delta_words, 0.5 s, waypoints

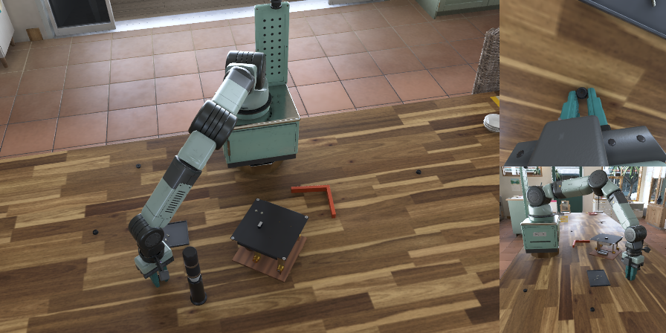R -299 1199 765, 0 100 -1, 76 1 65, 18. Camera 1213, -2 70 71, 100 3 0

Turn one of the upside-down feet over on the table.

R right 2 near 2 open 14
